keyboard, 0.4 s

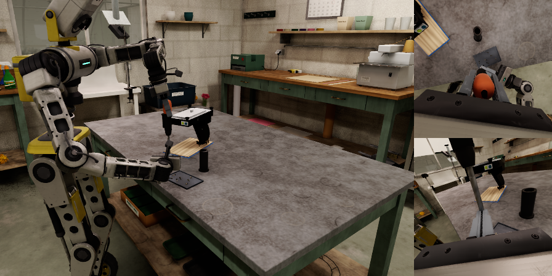R -156 474 1160, 0 13 99, 100 0 0, 2. L -151 290 1171, 25 97 5, 20 0 -98, 34. Base. Camera 1336, 0 32 95, 100 0 0

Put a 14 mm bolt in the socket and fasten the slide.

R> x2 L> w1 q7 x10
